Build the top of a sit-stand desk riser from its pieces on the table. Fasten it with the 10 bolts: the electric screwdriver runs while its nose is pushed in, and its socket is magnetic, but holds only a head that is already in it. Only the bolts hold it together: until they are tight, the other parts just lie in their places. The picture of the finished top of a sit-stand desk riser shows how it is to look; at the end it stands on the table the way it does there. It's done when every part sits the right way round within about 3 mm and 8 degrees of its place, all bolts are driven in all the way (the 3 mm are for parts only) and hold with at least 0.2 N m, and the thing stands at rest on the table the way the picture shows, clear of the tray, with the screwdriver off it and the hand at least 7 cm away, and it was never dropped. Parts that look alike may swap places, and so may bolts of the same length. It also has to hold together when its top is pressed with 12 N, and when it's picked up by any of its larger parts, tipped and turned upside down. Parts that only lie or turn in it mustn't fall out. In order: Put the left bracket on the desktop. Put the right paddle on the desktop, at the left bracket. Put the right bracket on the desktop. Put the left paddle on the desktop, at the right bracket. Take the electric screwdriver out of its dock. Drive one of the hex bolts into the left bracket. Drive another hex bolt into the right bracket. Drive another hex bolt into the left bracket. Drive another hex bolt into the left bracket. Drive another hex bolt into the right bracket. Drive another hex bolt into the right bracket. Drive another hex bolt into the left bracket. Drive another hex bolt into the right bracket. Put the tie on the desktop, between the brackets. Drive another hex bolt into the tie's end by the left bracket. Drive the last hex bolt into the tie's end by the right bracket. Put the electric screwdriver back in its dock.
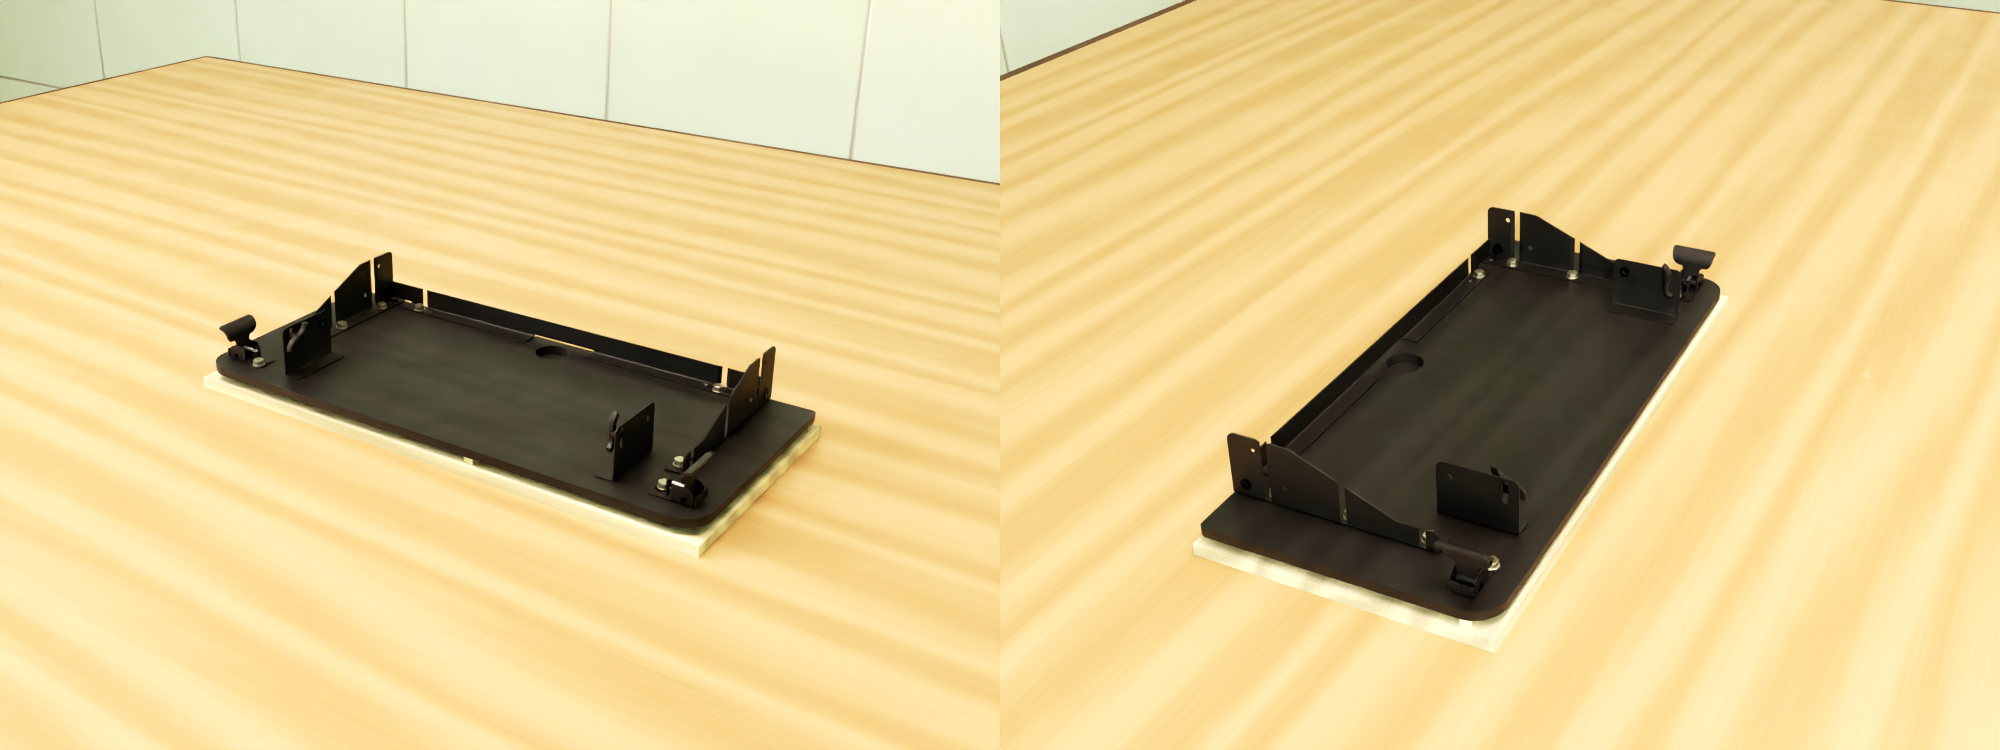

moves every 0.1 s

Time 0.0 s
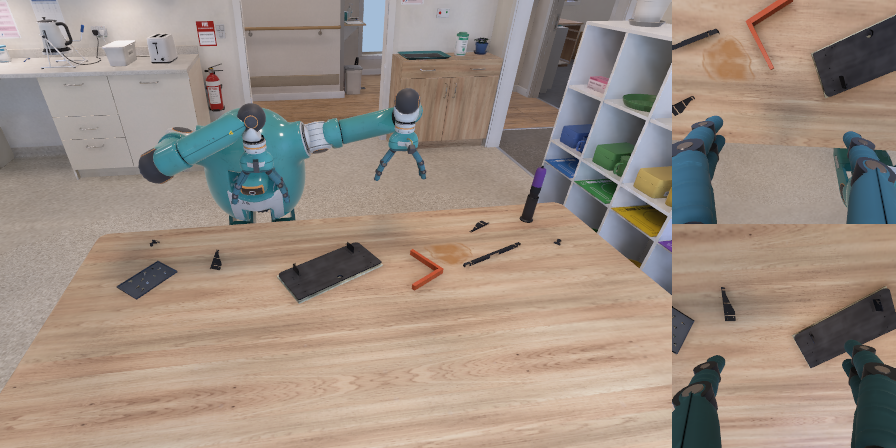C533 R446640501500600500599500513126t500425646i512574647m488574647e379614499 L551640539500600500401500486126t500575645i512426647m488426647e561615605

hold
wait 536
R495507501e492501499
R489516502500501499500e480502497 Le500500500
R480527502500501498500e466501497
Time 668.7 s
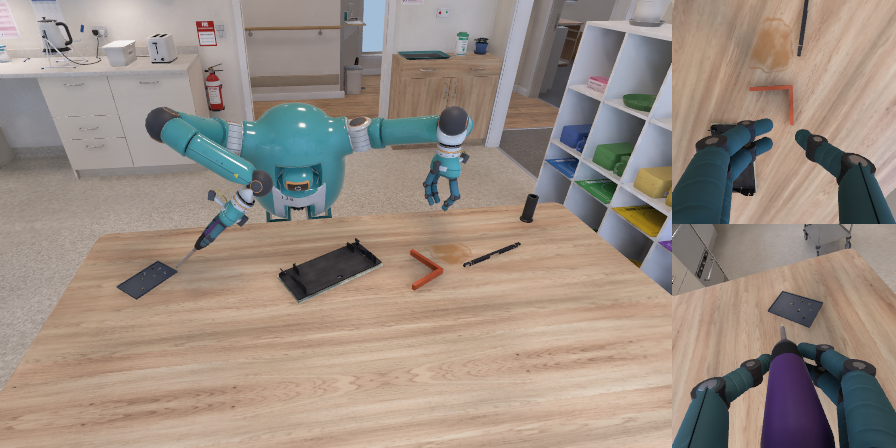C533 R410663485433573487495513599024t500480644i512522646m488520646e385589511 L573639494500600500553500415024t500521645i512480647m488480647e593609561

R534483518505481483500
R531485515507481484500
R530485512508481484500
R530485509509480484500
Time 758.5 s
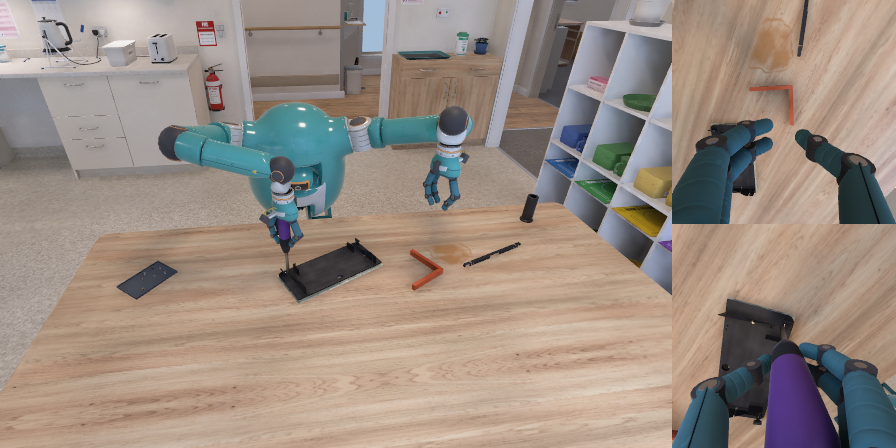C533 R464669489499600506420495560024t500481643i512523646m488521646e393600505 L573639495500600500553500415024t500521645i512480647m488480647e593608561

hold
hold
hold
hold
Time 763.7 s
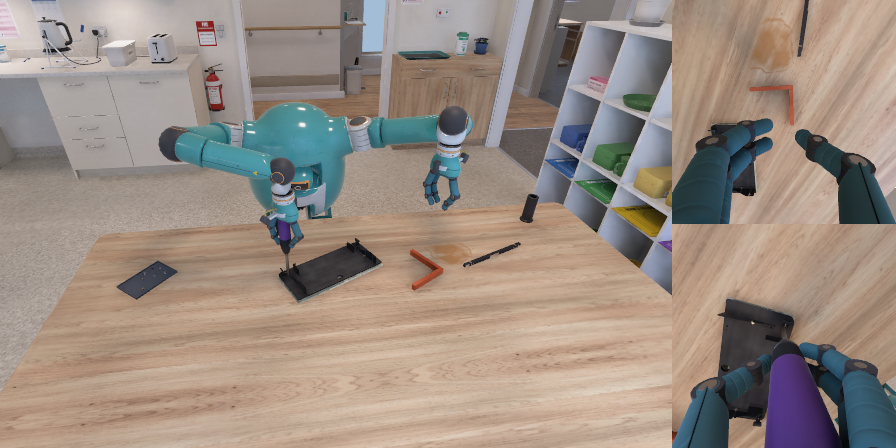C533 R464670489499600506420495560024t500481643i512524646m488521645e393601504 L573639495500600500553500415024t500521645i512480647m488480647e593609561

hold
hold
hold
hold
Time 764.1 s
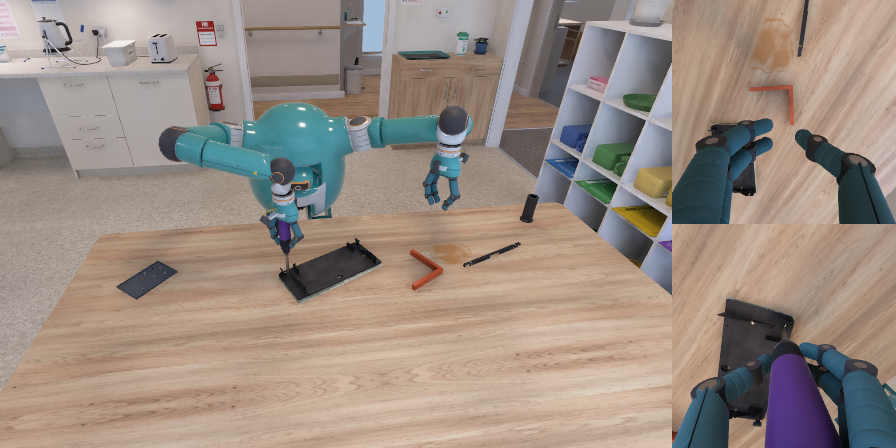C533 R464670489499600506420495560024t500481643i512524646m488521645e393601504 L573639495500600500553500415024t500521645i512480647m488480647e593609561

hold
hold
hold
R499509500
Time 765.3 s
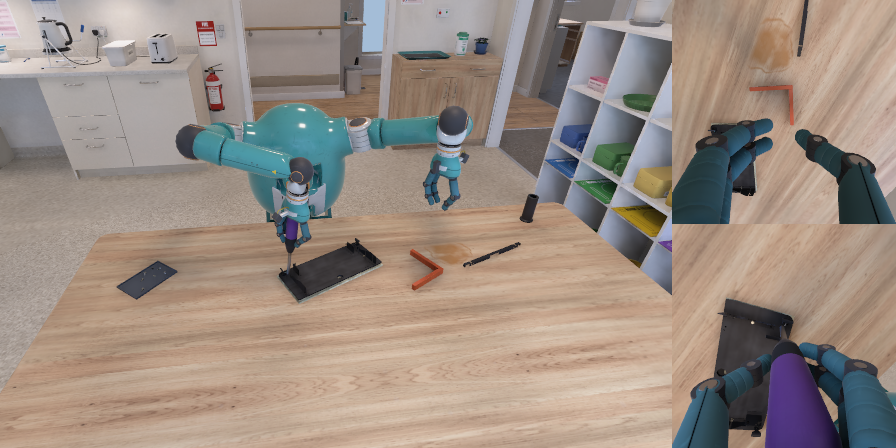C533 R469669489483598506422483560024t500481643i512524646m488521646e405599504 L573639495500600500553500415024t500521645i512480647m488480647e593609561

R519507499499500516500
R520507500499500516500e553505505
R519507501499500515500
R513504501499500510500
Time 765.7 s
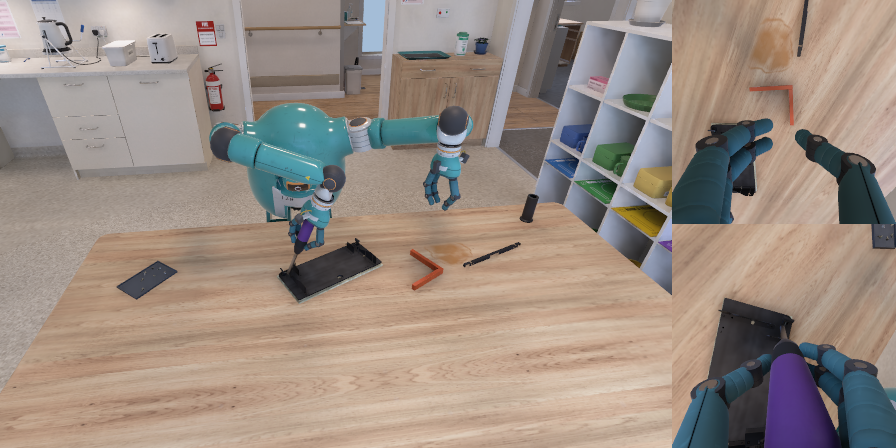C533 R476671490461592506428466560024t500481643i512524646m488521646e427601506 L573639495500600500553500415024t500521645i512480647m488480647e593609561

R506501500499500504500
R502496499
R502493500
R502493500t500526487
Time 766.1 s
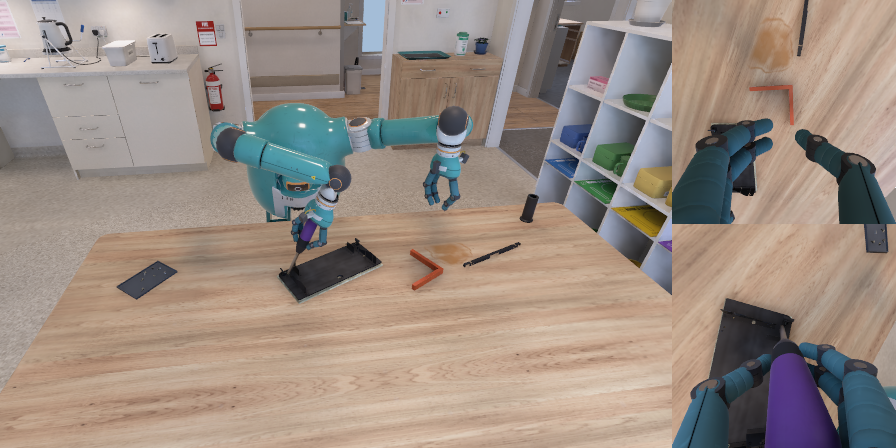C533 R477669490459591505429465561024t500481643i512524646m488521646e431602507 L573639494500600500553500415024t500521645i512480647m488480647e593609561

R501494500
hold
hold
hold
hold
hold
hold
hold
hold
hold
hold
hold
hold
hold
hold
Rm500478492
hold
hold
Rm500478491
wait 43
Ri500475491
hold
hold
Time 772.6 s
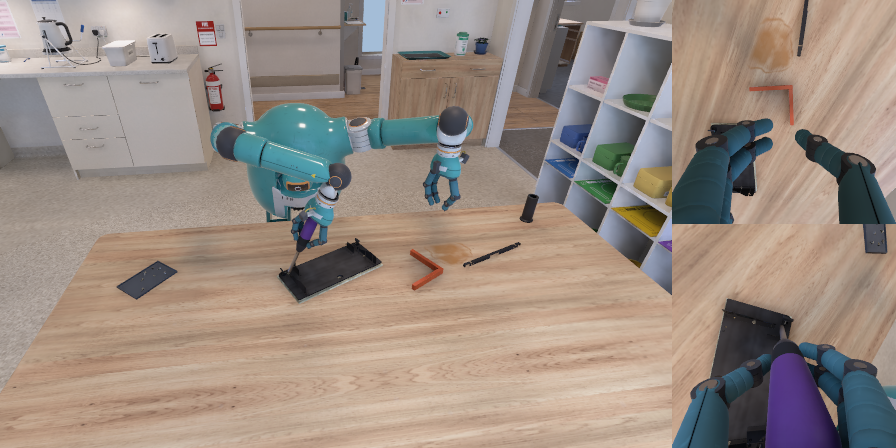C533 R477669490460591505429465561024t500481643i512523646m488521646e431601507 L573639494500600500553500415024t500521645i512480647m488480647e593609561

hold
hold
hold
hold
hold
hold
hold
hold
hold
hold
hold
hold
hold
hold
hold
hold
hold
hold
hold
hold
hold
hold
hold
hold
hold
hold
hold
hold
hold
hold
hold
hold
hold
hold
hold
hold
hold
hold
hold
hold
hold
hold
Rt500526488
hold
hold
Rt500526487
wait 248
R501498500
R500488500
R498477500e497487504
R485473498500503499500
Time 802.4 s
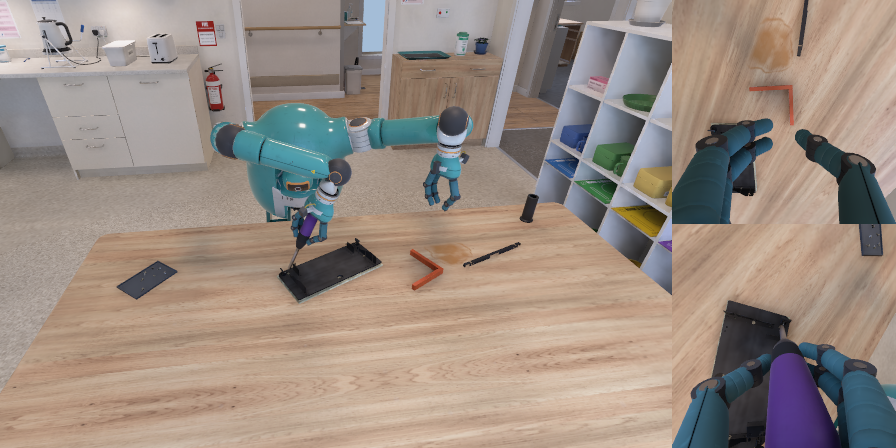C533 R477664489460591505429465561024t500481643i512523646m488521646e430598508 L573639494500600500553500415024t500521645i512480647m488480647e593609561

R469475496500506498500
R456482494500508496500e451484497
R450491494500510496500
R449497495500511496500e445494500
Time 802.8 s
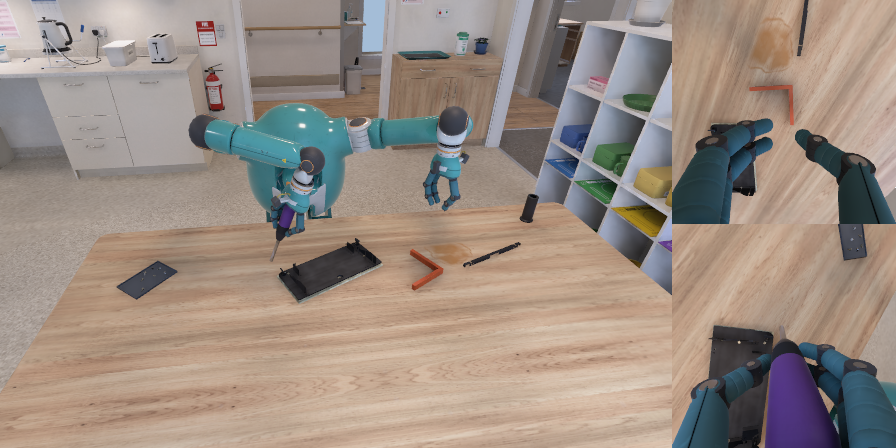C533 R460657487465593509434469569024t500481643i512523646m488521646e411592507 L573639494500600500553500415024t500521645i512480647m488480647e593609561

R450499495500511496500
R450500495500512496500e447498507
R449501495500513495500
R449501496499513495500
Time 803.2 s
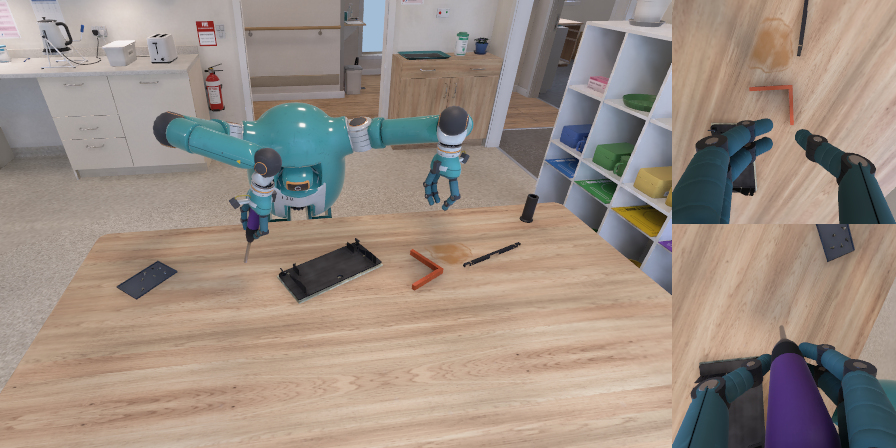C533 R439657485474596514446474580024t500481643i512523646m488521646e387592509 L573639494500600500553500415024t500521645i512480647m488480647e593608561

R449502497499513496500e450503518
R449501497498513496500
R448499497498514495500
R448500498498514495500e455506527
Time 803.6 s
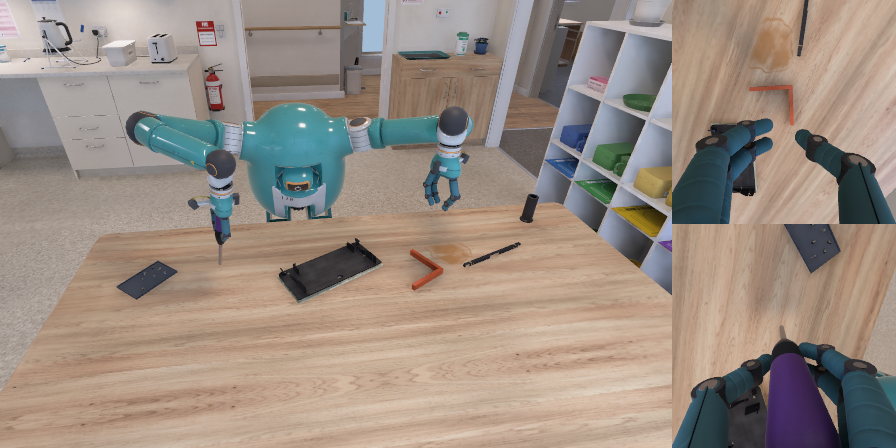C533 R417658484484597516461479590024t500481643i512523646m488521646e365594518 L573639494500600500553500415024t500521645i512480647m488480647e593609561

R449500499498514495500
R449500500497513496500
R448501500497513496500
R449501501497513496500
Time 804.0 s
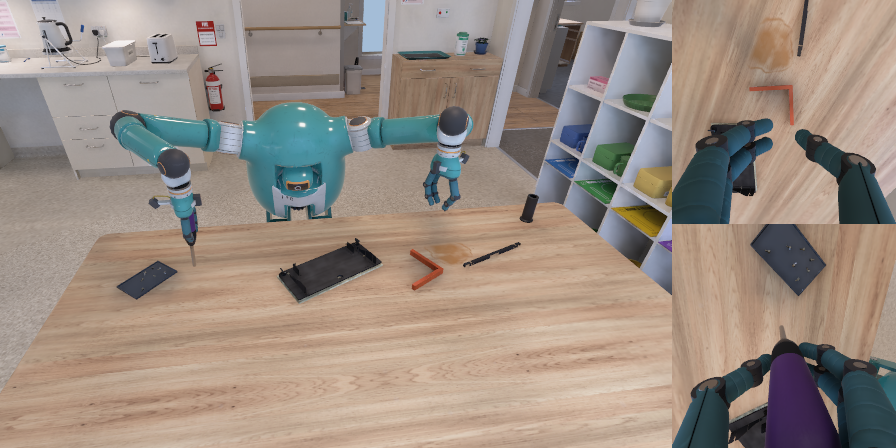C533 R394659483495599514479485597024t500481643i512523646m488521646e348598531 L573639494500600500553500415024t500521645i512480647m488480647e593608561

R450502501497513497500
R450503501497512497500
R450503501497511497500
R450504501497511498500
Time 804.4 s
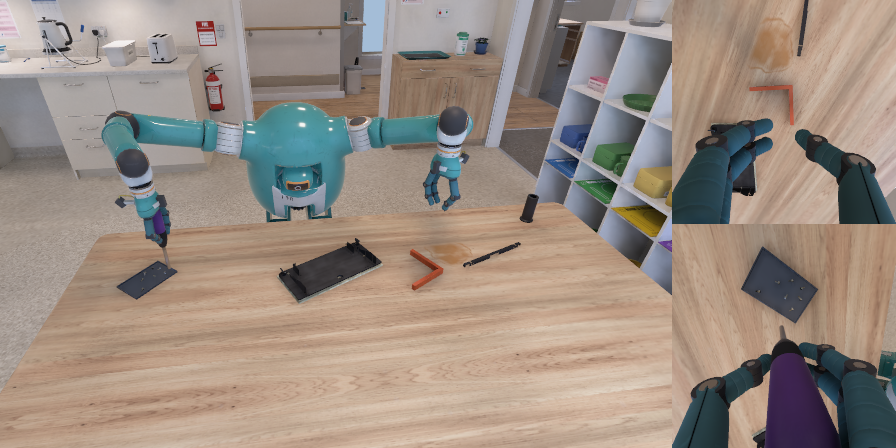C533 R373660484502599510496490599024t500481643i512523646m488521646e338603545 L573639494500600500553500415024t500521645i512480647m488480647e593608561

R451506502497510498500
R459509502498507498500
R470511501499505499500
R484512500
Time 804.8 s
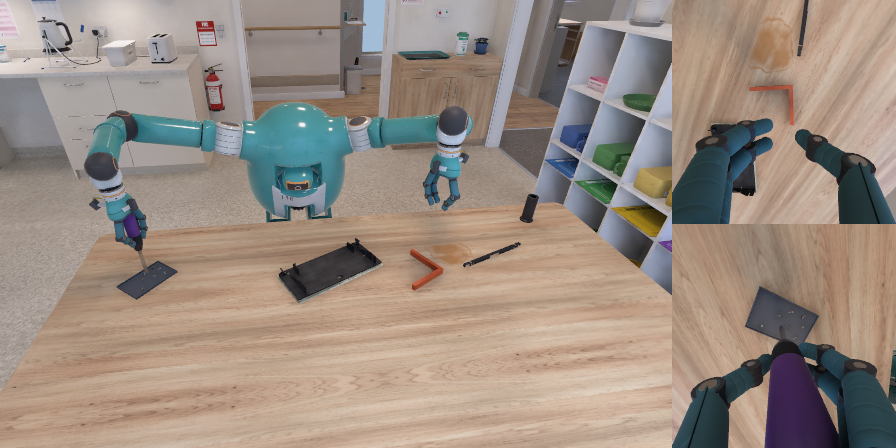C533 R355664484506600506508493599024t500481643i512523646m488521646e333605553 L573639495500600500553500415024t500521645i512480647m488480647e593608561

R495511500
R500506500
hold
hold
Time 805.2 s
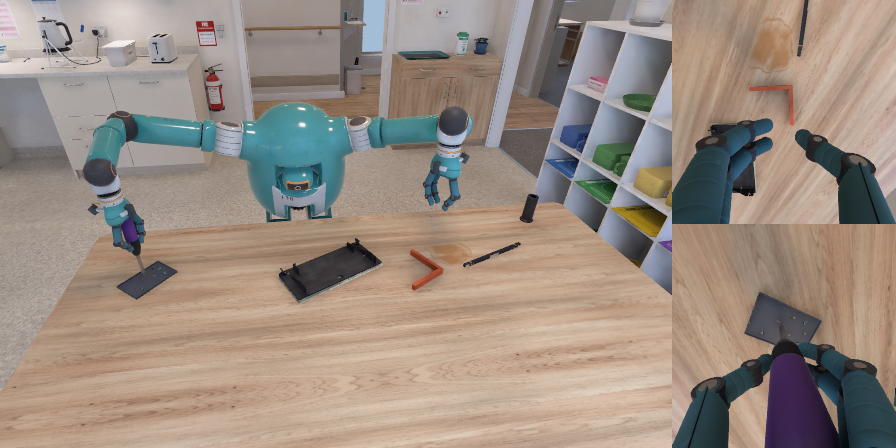C533 R353668484506600506508493599024t500481643i512523646m488521646e333606553 L573639494500600500553500415024t500521645i512480647m488480647e593608561

R500499500
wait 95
R498500500
R495501500
R494502500
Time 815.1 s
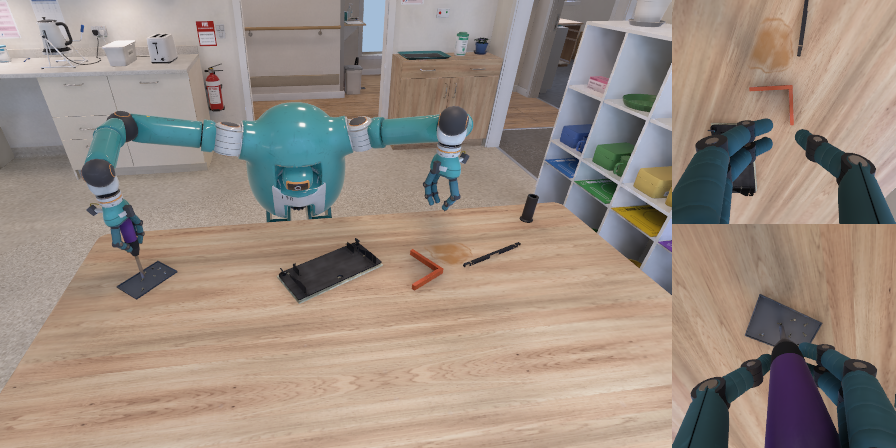C533 R352668484506600506508493599024t500481643i512523646m488521646e333606553 L573639494500600500553500415024t500521645i512480647m488480647e593608561

R496503501
R498503501
R499502500
R499501500
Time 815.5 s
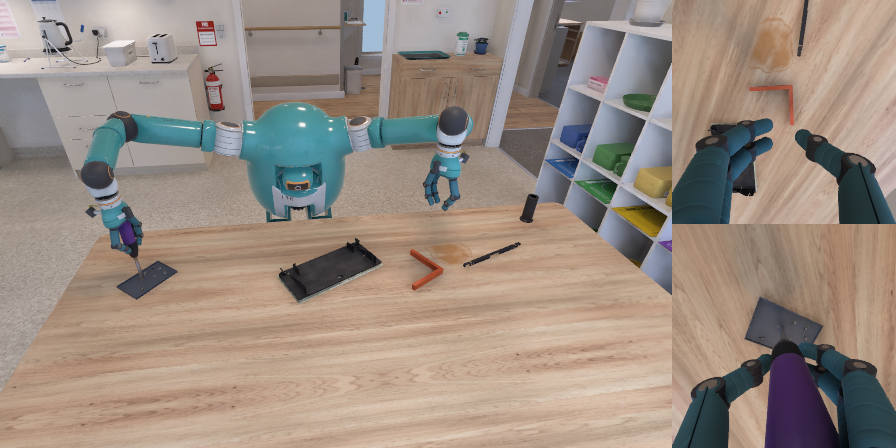C533 R351670484506600506508493599024t500481643i512523646m488521646e333606553 L573639494500600500553500415024t500521645i512480647m488480647e593608561

R500501500
hold
R500500500
hold
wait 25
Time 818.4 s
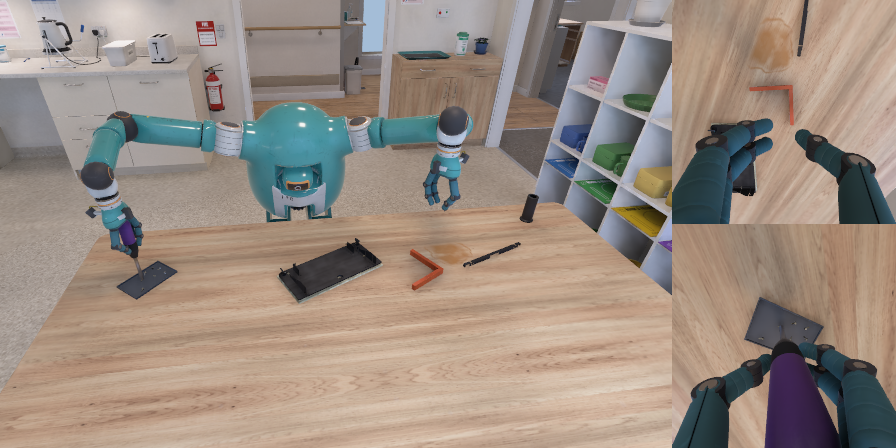C533 R351670484506600506508493599024t500481643i512523646m488521646e333606553 L573639494500600500553500415024t500521645i512480647m488480647e593608561

R500500499500502500500
R499500498500506500500
R497500497500512500500
R495500495500521500500
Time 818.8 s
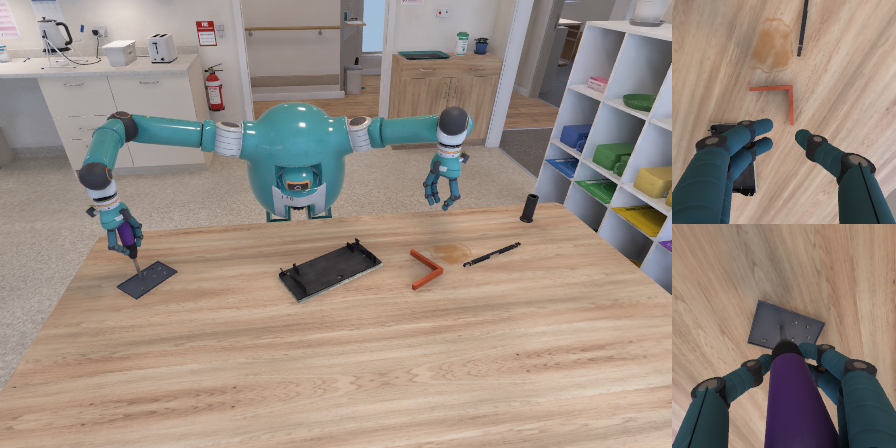C533 R350670483507600506521493597024t500481643i512523646m488521646e333606553 L573639495500600500553500415024t500521645i512480647m488480647e593608561

R493499494500528500500
R491499493499532500500
R491499492499535500500
R491499492500535500500
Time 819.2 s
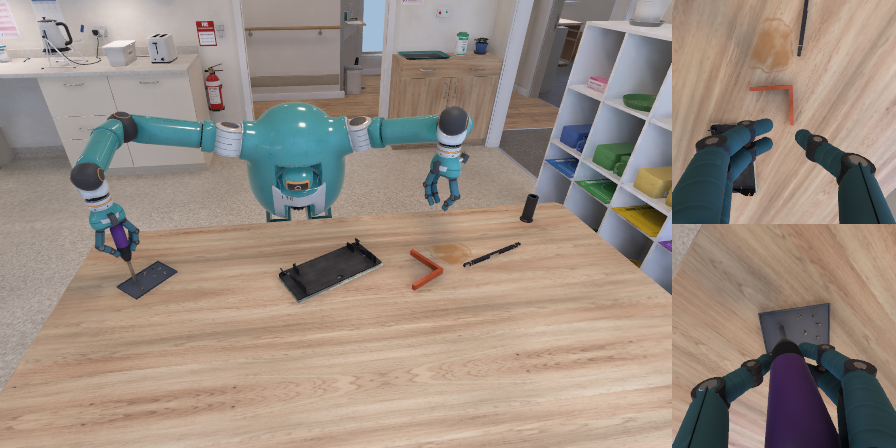C533 R347670480509600501565493576024t500481643i512523646m488521646e333606553 L573639495500600500553500415024t500521645i512480647m488480647e593608561

R491499492500535500500
R491499492500536500500
R491499493500536501500
R491499494500535501500
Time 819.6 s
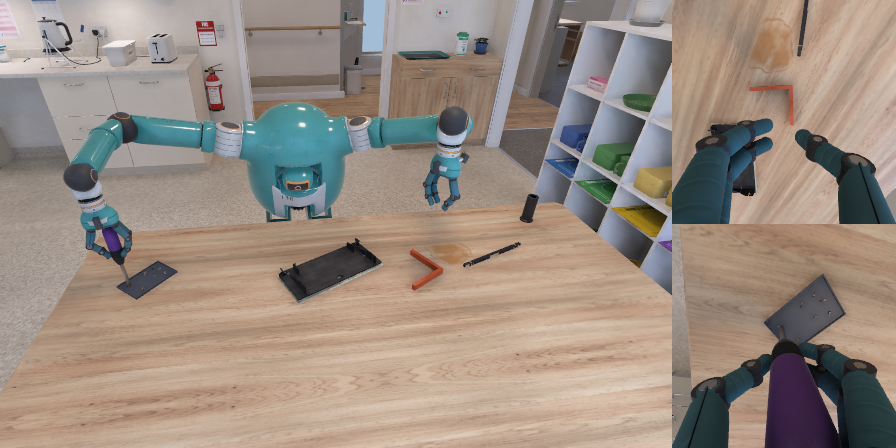C533 R343670477508600497594494532024t500481643i512523646m488521646e333606553 L573639494500600500553500415024t500521645i512480647m488480647e593608561

R490499495500533500500
R490499497500530500500
R491499499500523500500
R492499500499512500500
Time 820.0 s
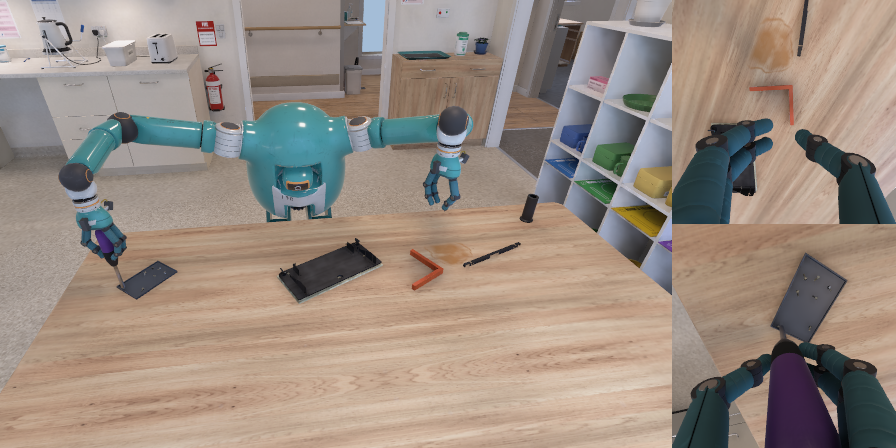C533 R339670475506600494600493494024t500481643i512523646m488521646e333607553 L573639494500600500553500415024t500521645i512480647m488480647e593608561

R494499501
R495499501500500500500
R497499501
R499498500
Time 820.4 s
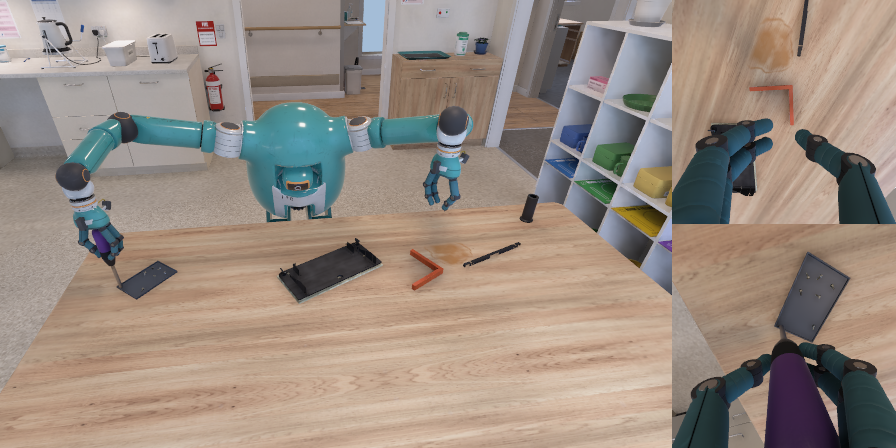C533 R337670476506600494600493493024t500481643i512523646m488521646e333607554 L573639494500600500553500415024t500521645i512480647m488480647e593608561

R504494499501497504500
R513490496502490510500
R523490494505484515500
R529495493507481518500e513494474
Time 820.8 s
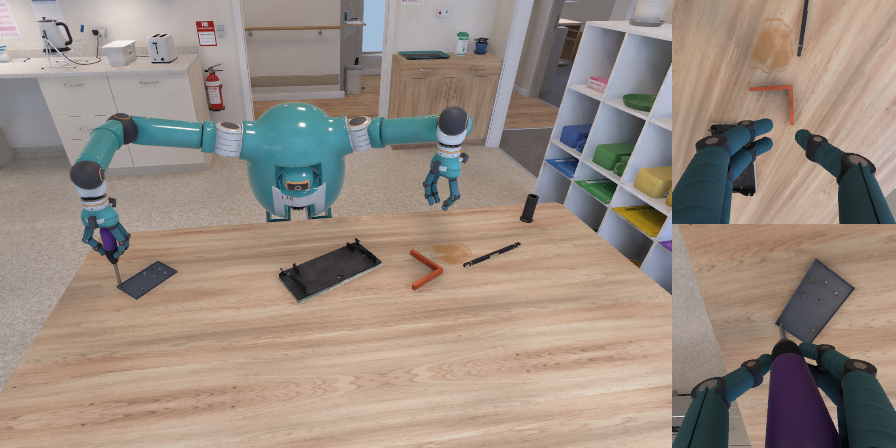C533 R343667474491600499599509510024t500481643i512523646m488521646e334606550 L573639495500600500553500415024t500521645i512480647m488480647e593608561

R531501493509479520500
R530504493511479520500
R529508494513480519500
R528510494515480518500
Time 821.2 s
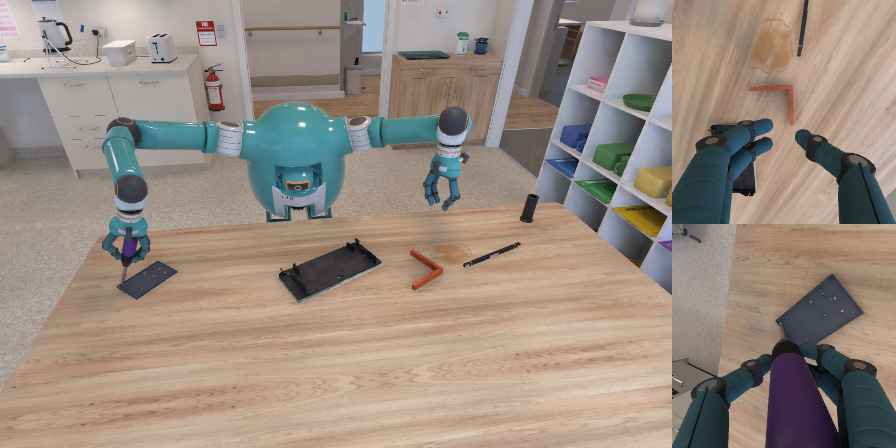C533 R355670471461592508584532543024t500481643i512523646m488521646e343605535 L573639494500600500553500415024t500521645i512480647m488480647e593608561

R527512494516480518500
R526515494518481517500e537504461
R524517495519483517500
R523518496520484516500
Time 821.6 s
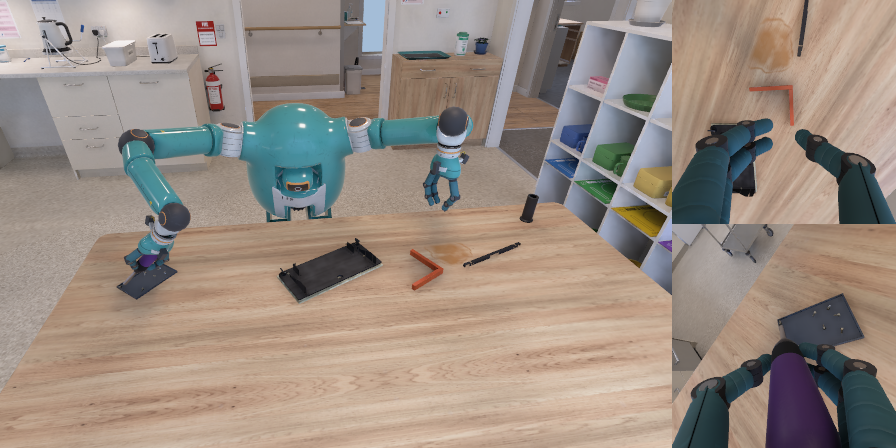C533 R365676469435575517559535573024t500481643i512523646m488521646e359607518 L573639494500600500553500415024t500521645i512480647m488480647e593609561

R522520496521485515500e547511466
R520522496522486515500
R519520497521488514500e549519474
R514520499519491512500e543520481
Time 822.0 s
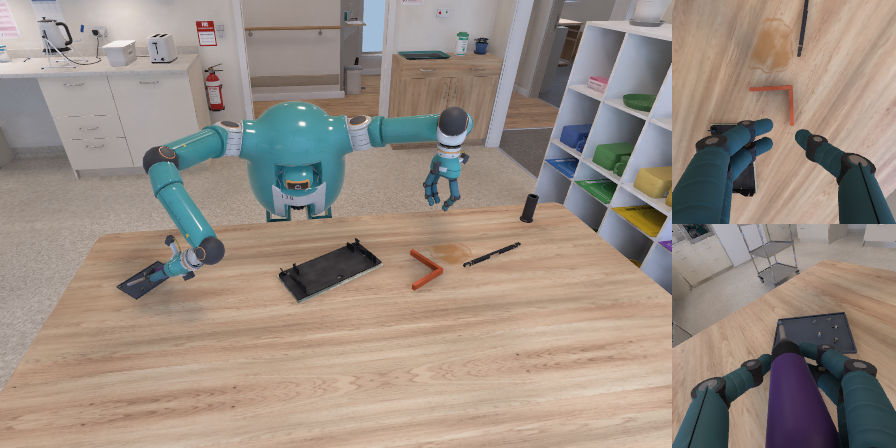C533 R373685468418552523537519591024t500481643i512523646m488521646e379614505 L573639494500600500553500415024t500521645i512480647m488480647e593608561

R510514498514494508500 Le500502499
R506511499508496505500e520512493
R502509500504498502500
R501502499501499500500
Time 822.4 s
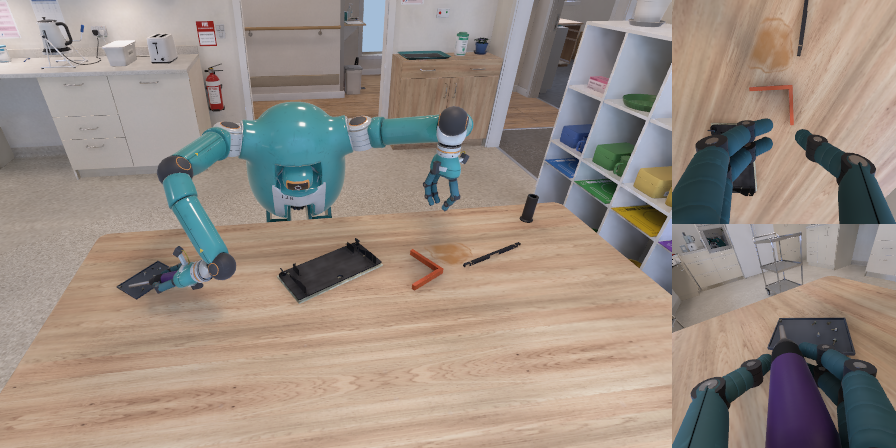C533 R375689468413543524532511594024t500481643i512523646m488521646e389620501 L573639494500600500553500415024t500521645i512480647m488480647e593608561

hold
R501499500500500500500
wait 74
Ri500475490
hold
hold
hold
hold
hold
hold
hold
hold
hold
hold
hold
hold
hold
hold
hold
hold
hold
hold
hold
hold
hold
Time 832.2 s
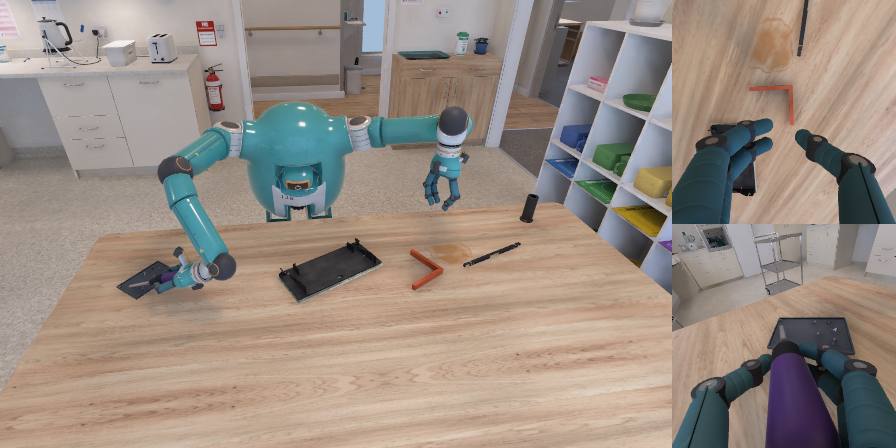C533 R375689468413543524532510594024t500481643i512523646m488521646e389620501 L573639494500600500553500415024t500521645i512480647m488480647e593608561

R497500501503499500500
R494500501506497499500
R489501502510496497500
R486501502513495496500
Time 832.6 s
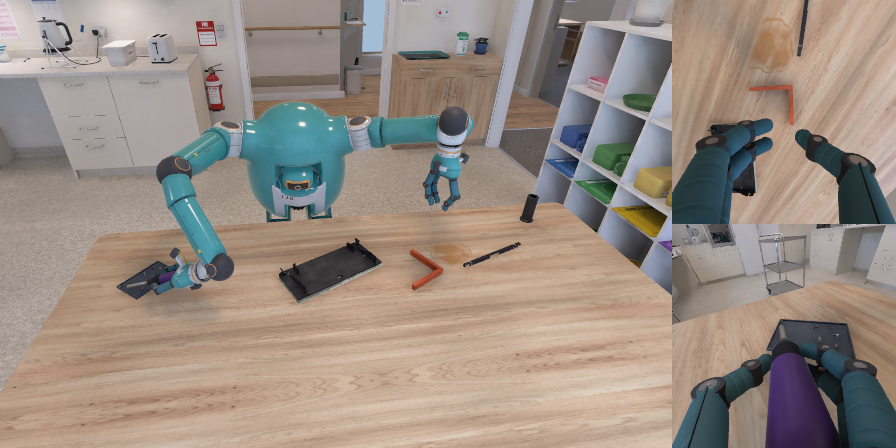C533 R373690468413543525528502596024t500481643i512523646m488521646e388620502 L573639494500600500553500415024t500521645i512480647m488480647e593608561

R487502502511496498500
R492501502506497499500
R496501501
hold
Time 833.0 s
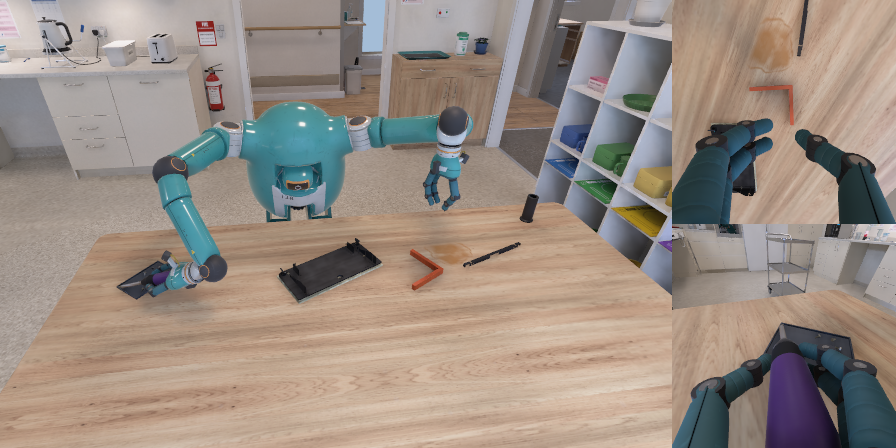C533 R369691469413542525524491597024t500481643i512523646m488521646e385621502 L573639494500600500553500415024t500521645i512480647m488480647e593608561

R499500500
hold
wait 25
R500500501
R499500501
